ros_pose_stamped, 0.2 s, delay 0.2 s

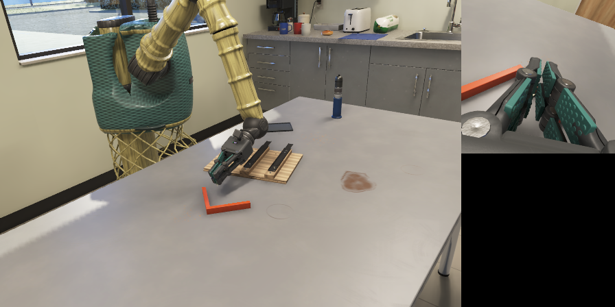R 458 -760 842, -46 -80 -38, -86 50 -1, 6. Base. Camera 678 -1735 1374, -16 89 -42, 99 15 -6
pose: {position: {x: 0.4584, y: -0.7605, z: 0.8419}, orientation: {x: 0.413, y: -0.722, z: 0.279, w: 0.480}}
gripper: {position: 0.0059}
base: {forward: 0.0000, left: 0.0000, turn_left: 0.000}

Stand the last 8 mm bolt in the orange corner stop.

pose: {position: {x: 0.4545, y: -0.8016, z: 0.8315}, orientation: {x: 0.514, y: -0.612, z: 0.386, w: 0.461}}
gripper: {position: 0.0002}
